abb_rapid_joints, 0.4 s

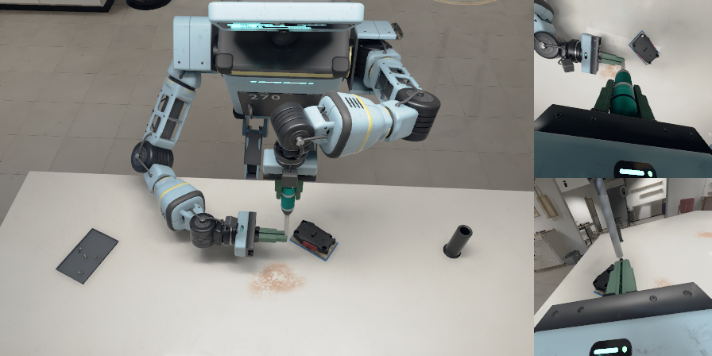R joints 71 26 -52 86 -52 49 -81, 528 19 98, 0 100 -5, 100 0 0, 2. L joints 135 12 -82 79 101 -103 69, 528 28 284, 1 0 -100, 0 100 0, 32. Torso joints 358. Base. Camera 1127 16 1073, -63 -4 -78, -6 100 0
T_ROB_R: MoveAbsJ [70.6,26.4,-51.6,85.7,-52.1,48.7,-81.3], vmax, fine, tool0;
T_ROB_R: g_MoveTo 1.7;
T_ROB_L: MoveAbsJ [134.7,12.5,-81.6,79.3,101.3,-103.5,69.2], vmax, fine, tool0;
T_ROB_L: g_MoveTo 32.1;
Set_torso [358.2];
Set_base [0.0,0.0,0.0];

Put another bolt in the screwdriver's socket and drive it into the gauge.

T_ROB_R: MoveAbsJ [71.1,26.7,-51.7,86.4,-52.2,48.3,-80.3], vmax, fine, tool0;
T_ROB_R: g_MoveTo 0.1;
T_ROB_L: MoveAbsJ [134.8,12.5,-81.5,79.2,101.4,-103.5,69.2], vmax, fine, tool0;
T_ROB_L: g_MoveTo 0.2;
Set_base [0.0,0.1,0.0];
